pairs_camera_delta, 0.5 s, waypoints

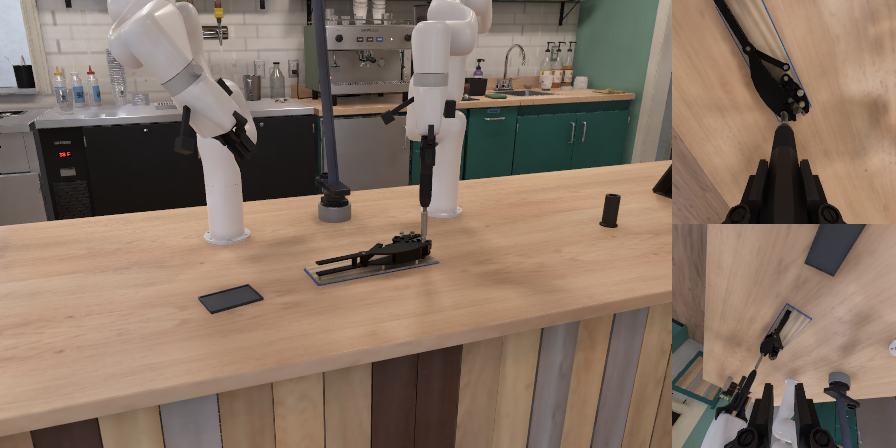R -185 -152 1033, 55 67 50, -72 7 69, 19. L 208 -160 1214, 1 95 32, 7 -32 94, 28. Camera 1268, -1 -95 -32

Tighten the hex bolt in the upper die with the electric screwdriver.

R: position x=+0 y=+0 z=+0 rotation rx=+0.1 ry=+0.0 rz=-0.1 grip=-1 | L: position x=+0 y=+6 z=+3 rotation rx=-0.1 ry=+0.0 rz=+0.2 grip=-15
